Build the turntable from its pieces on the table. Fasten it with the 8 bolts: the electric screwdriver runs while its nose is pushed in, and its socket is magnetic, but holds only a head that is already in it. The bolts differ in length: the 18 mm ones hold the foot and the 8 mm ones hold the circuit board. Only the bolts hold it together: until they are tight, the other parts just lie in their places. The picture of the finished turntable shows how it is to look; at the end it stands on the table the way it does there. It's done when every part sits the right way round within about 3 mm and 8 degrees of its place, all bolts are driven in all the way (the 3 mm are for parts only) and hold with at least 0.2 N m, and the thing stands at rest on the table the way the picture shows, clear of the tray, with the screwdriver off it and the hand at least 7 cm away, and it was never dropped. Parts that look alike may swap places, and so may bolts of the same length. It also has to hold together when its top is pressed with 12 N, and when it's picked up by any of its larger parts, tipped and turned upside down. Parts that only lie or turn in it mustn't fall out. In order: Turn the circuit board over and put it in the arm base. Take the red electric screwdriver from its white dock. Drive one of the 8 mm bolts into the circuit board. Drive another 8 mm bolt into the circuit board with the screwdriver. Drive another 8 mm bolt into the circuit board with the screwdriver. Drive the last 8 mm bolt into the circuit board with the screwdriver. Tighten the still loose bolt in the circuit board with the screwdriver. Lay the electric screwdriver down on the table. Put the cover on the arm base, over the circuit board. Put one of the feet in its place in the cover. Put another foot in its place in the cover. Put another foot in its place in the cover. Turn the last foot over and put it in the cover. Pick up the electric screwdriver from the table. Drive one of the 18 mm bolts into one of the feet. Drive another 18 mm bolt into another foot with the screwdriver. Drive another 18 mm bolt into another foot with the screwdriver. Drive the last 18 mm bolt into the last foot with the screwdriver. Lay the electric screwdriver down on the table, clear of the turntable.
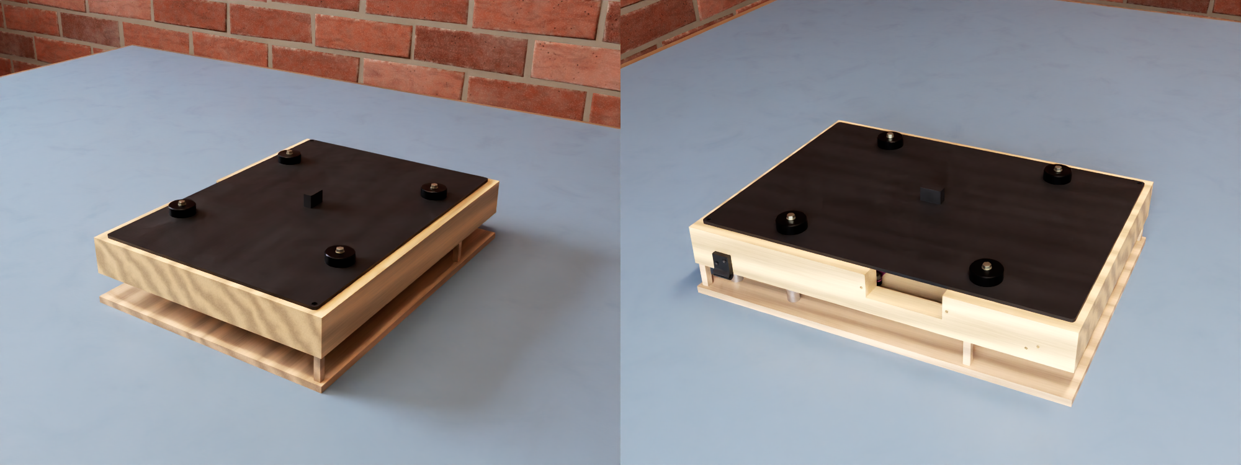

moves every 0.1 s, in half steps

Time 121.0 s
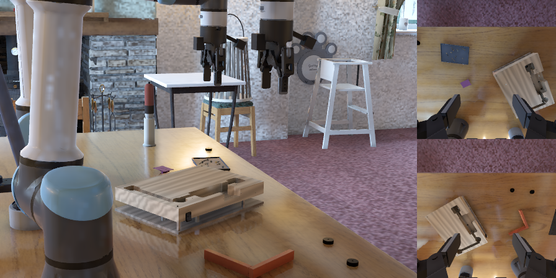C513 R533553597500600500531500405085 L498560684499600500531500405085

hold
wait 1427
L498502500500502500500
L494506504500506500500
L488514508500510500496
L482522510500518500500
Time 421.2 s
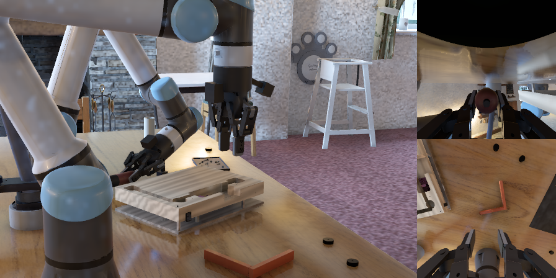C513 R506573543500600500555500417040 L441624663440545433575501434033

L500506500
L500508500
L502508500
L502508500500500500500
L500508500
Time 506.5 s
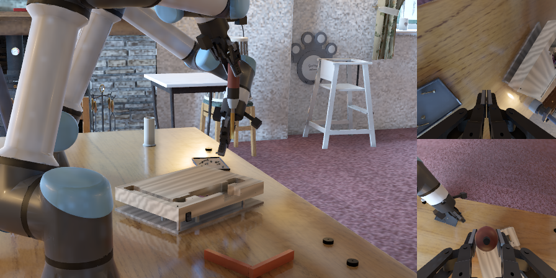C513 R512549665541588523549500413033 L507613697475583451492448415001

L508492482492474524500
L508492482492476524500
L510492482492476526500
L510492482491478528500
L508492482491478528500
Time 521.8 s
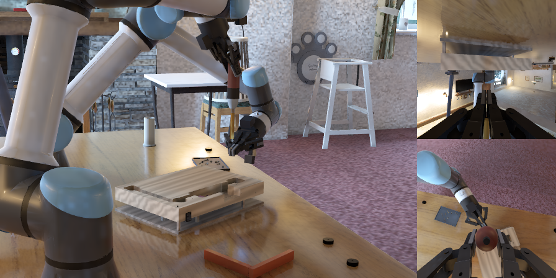C513 R512549665541588523549500413033 L514606667456524413589501455001

R498516496
R498524496
R498524498
R502518500
R504510500
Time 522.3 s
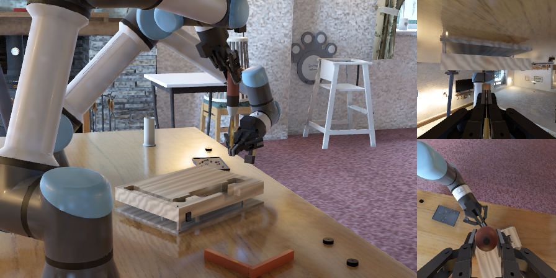C513 R512555664541588523549500413033 L514606667456524413589501455001

R502504500
R496500502 L500498500
R494500502
R494500498
R498502494
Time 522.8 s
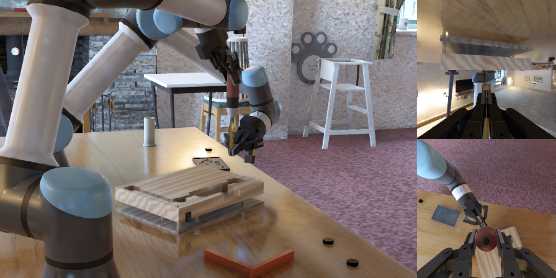C513 R512555664541588523549500413033 L514606667456524413589501455001

R502500494
R506500498
R506500502
R502500504
R498500504
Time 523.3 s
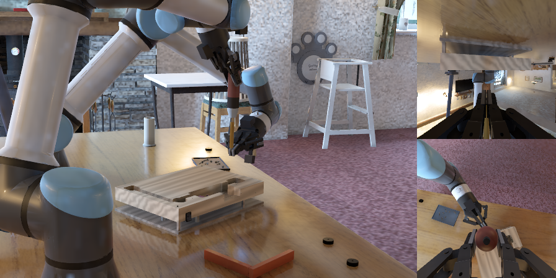C513 R513555664540589523549500413033 L514606667456524413589501455001

R496502502 L500500500
R496502498
R498500496
R500500496
R504500498498500500500
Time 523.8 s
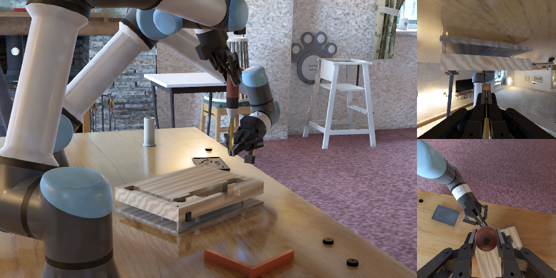C513 R512556664541588523549500413033 L514606667456524413589501455001

R504500502
R502500504
R498502502
hold
hold
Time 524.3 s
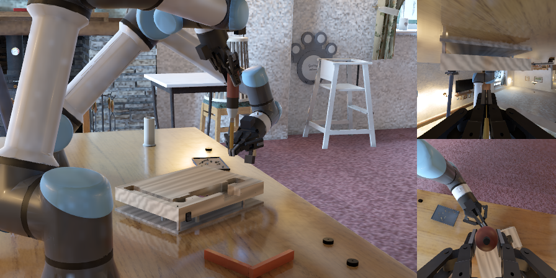C513 R512556664541588523549499413033 L514606667456524413589501455001

R500500498
hold
hold
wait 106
R500500500498494500500
R500500500498480500500
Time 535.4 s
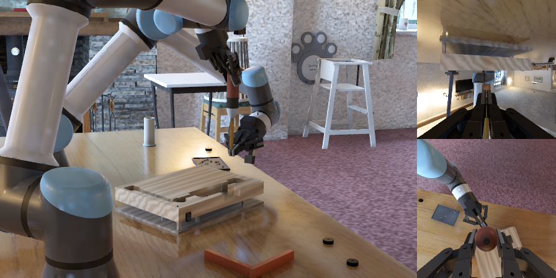C513 R512556664541588523551499414033 L514606667456524413589501455001

R500498498500468500500
R500498498500462500500
R502500500498462500500
R502498500498462500500
R500496498500462500500
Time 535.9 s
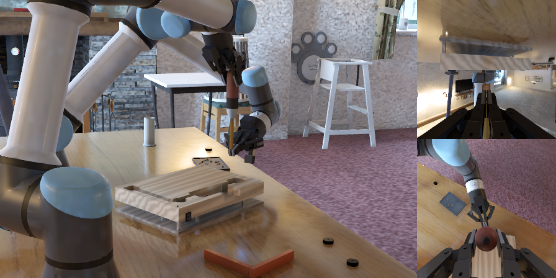C513 R512556664531588535577499436033 L514606667456524413589501455002

R500496498500462500500
R500496498500462500500
R502496498500462500500
R500496500500462500500
R502496500500462500500
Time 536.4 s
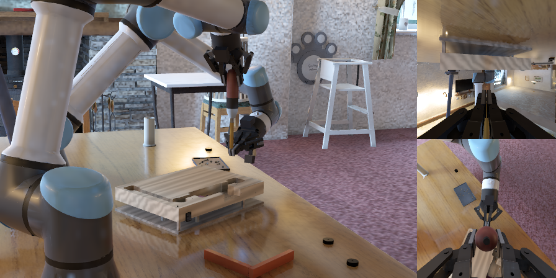C513 R512556664516588544595499467033 L514606667456524413589501455001

R502496500500462500500
R502498498500464500500
R500498498500464498500
R500496498500462498500
R502496500500462500500
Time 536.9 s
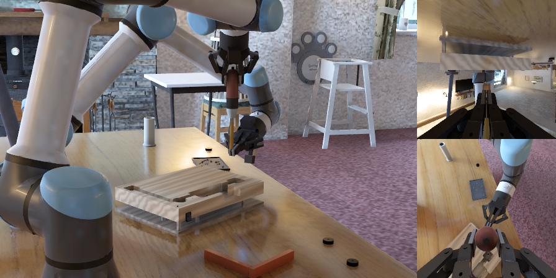C513 R512556664500588547600499503033 L514606667456524413589501455001

R502496500498462500500
R502498500500468500500
R502498498500484498500
R500498498500496498500
hold
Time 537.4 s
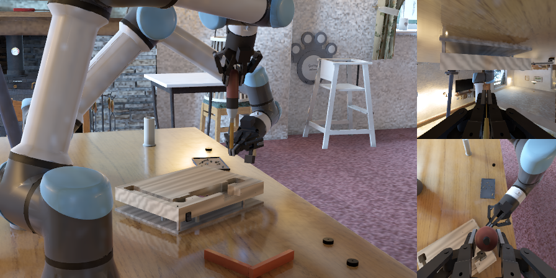C513 R512556664489588546597499525033 L514606667456524413589501455001

hold
hold
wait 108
L500500500500500500514
L500500500500500500505
R500498500
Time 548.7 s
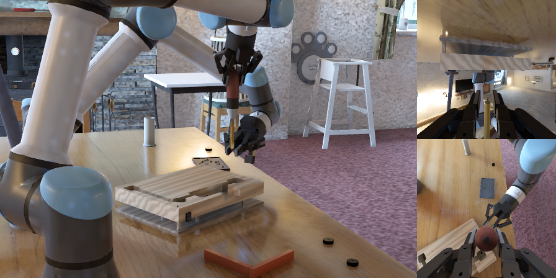C513 R513556663490588546597499524033 L514606667456524413589501455021

hold
hold
hold
hold
hold
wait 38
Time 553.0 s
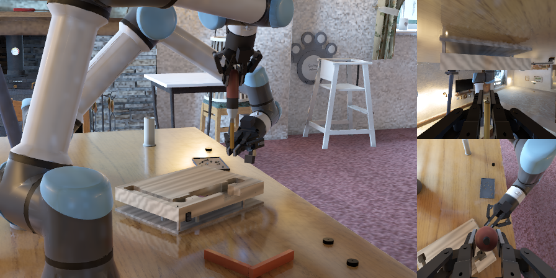C513 R512556664490588546597499524033 L514606667456524413589501455011

hold
hold
hold
hold
hold
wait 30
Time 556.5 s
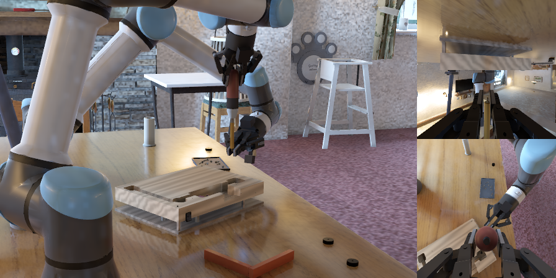C513 R512556664490588546597499524033 L514606667456524413589501455011

hold
hold
hold
hold
hold
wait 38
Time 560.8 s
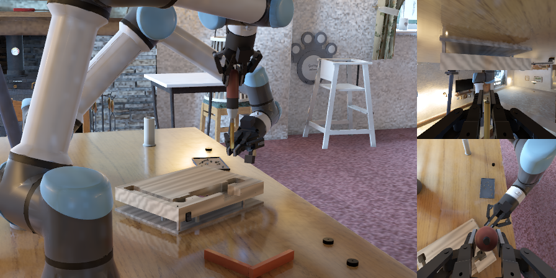C513 R512556664490588546597499524033 L514606667456524413589501455011

hold
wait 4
R500496500 L502500502
R500484498 L506498514
R496478490 L512494526502500500500
R485486468 L515492536508498504500
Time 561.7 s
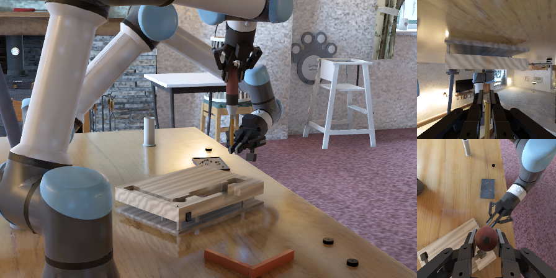C513 R512553662490588546597498524033 L516605671456525414589502455011

R475502444 L511494540512496508500
R467506427 L503498538518494510500
R464510417 L495502530524494510500
R460510413 L492504526528492513500
R462512413 L489506528530488515500
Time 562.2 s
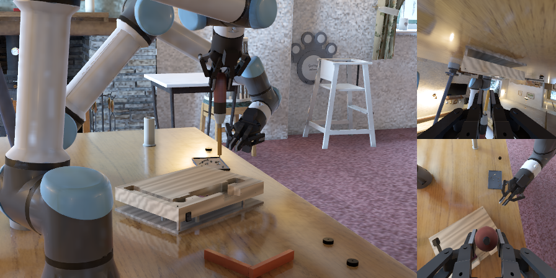C513 R502556640490588546597498524033 L515605680458537417591520463011

R462510413498498502500 L487506528532486515500
R460510413 L487504528532488515500
R460512413 L487504528532486513500
R460512413 L487506530532484513500
R462510417 L489506528532484513500
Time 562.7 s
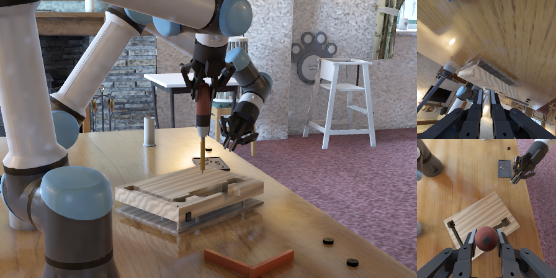C513 R491560617489588546597499525033 L512607688463555425590541485011

R465512425 L489506528532484513500
R473518441 L487504528532482511500
R483524462 L487506528530480511500
R492526482 L489506528530480509500
R498522494 L489506528530480509500
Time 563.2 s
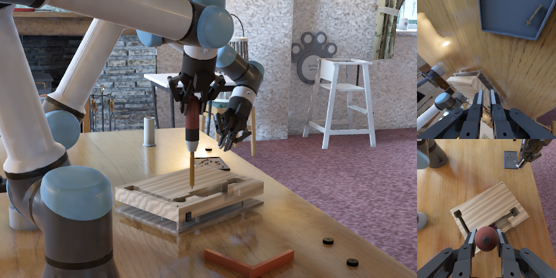C513 R486566605489588546597499525033 L509609696468571437585551515011

R500510498 L489504528528478509500
L489504528528478507500
L489504528528478507500
L489504528528476507500
L487506530528474505500
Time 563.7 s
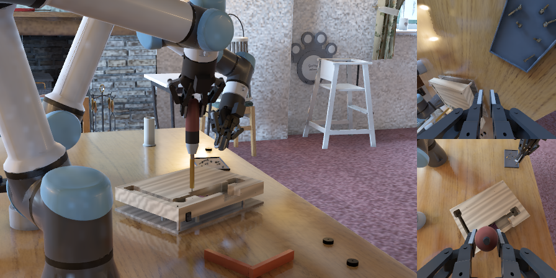C513 R486567605489588545597499525033 L506610703474582449575550542011

L487506530528474505500
L489506528526474502500
L489504528526474502500
L489502530526474502500
L489504530524474500500
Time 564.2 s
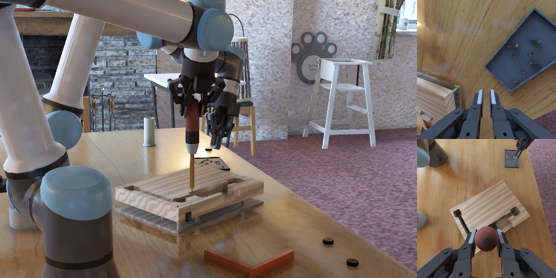C513 R486567605489588545597499525033 L502612712483592466557537573011

L489506528524472498500
L489506528524472498500
L489504530524472496500
L487506530522470496500
L487506528522470494500
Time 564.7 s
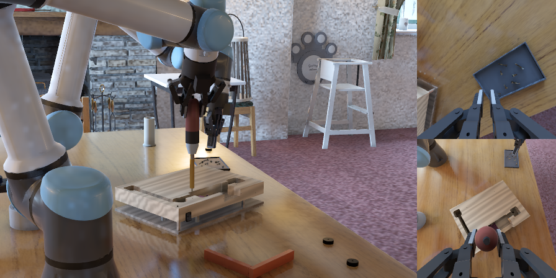C513 R486567605489588546597499525033 L499613720491598483534519592011

L489508528522470494500
L489514528520470494500
L490526524518474494500
L492540518514482494500
L496548512510488496500
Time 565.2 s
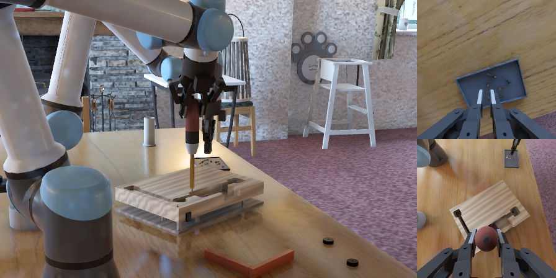C513 R486567605489588545597499525033 L497620726498600498512502599011

L498542504
L498528500
hold
L500504500
hold
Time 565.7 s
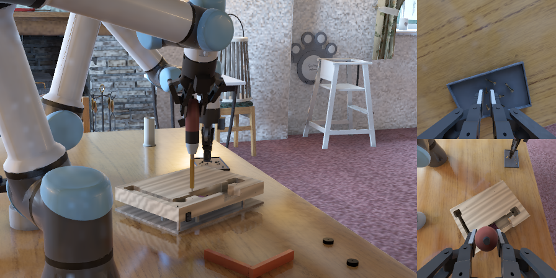C513 R486567605489588545597499525033 L496626727499600499511501599011

hold
hold
hold
hold
hold
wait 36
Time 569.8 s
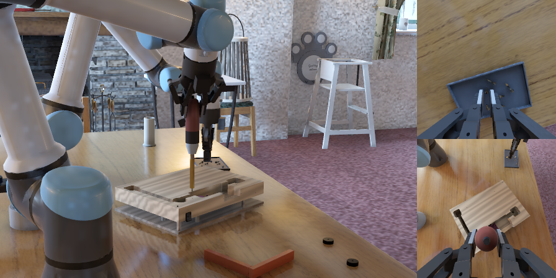C513 R486567605489588545597499525033 L496626727499600499511501599011

hold
hold
hold
hold
hold
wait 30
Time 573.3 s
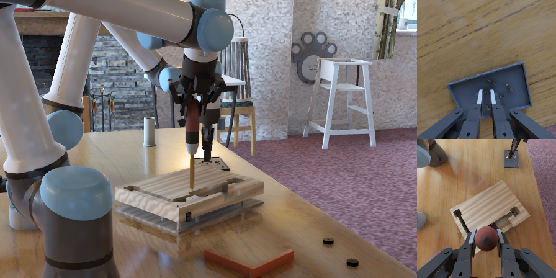C513 R486567605489588545597499525033 L496626727499600499511501599011

hold
hold
hold
hold
hold
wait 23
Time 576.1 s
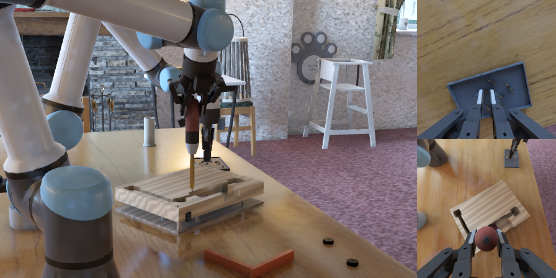C513 R486567605489588545597499525033 L496626727499600499511501599011

hold
hold
hold
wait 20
R500500500
R500504500
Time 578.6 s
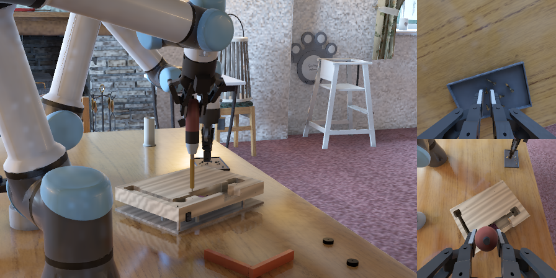C513 R486567605489588545597499525033 L496626727499600499511501599011

R500506500
R500508502
R500508502
R500508500
R500508500
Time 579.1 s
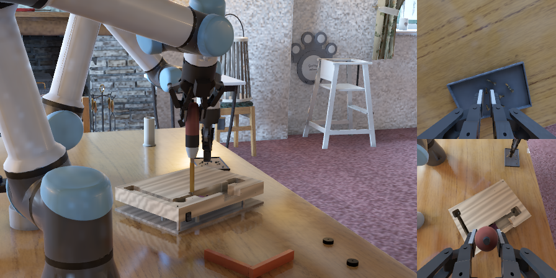C513 R486569605489588545597499525033 L496626727499600499511501599011

R500510500
R498508498
R498506498
R500506498
R500506498
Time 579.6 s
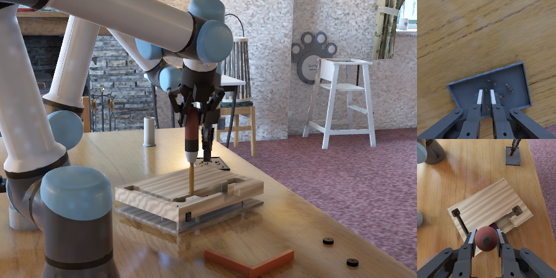C513 R486572605489588545597499525033 L496626727499600499511501599011

R500504500
R500504500
R500504500
R500504498
R500504498
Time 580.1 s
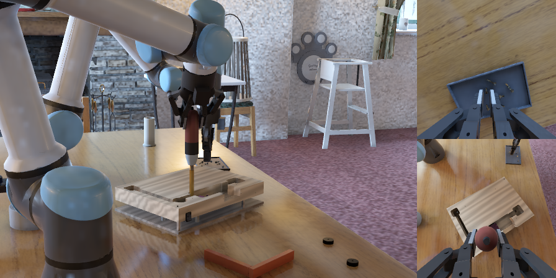C513 R486574605489588545597499525033 L496626727499600499511501599011

R500502500
R500502500
hold
hold
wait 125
R500504500
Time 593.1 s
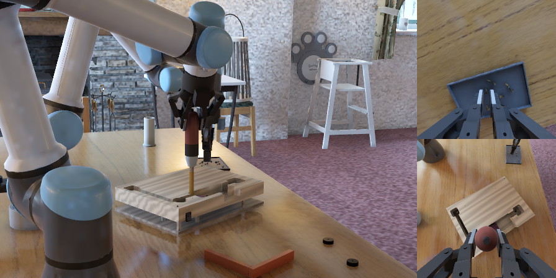C513 R486574605489588546597499525033 L496626727499600499511501599011

R500510500
R500510500
hold
R500506500
hold
